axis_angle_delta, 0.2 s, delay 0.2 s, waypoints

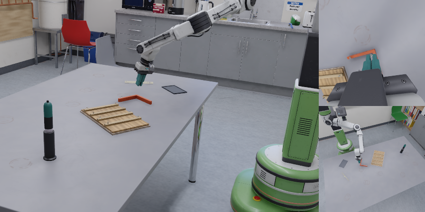R 810 214 93, 29 -6 -96, -57 -81 -12, 6. Base. Camera 59 2062 682, 30 -89 -34, -94 -34 7

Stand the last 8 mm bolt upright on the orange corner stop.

position: 2.4 3.9 -3.8; rotation: -0.85 -0.38 0.37 10.7; gripper: 0.4
base: 0.0 0.0 0.0
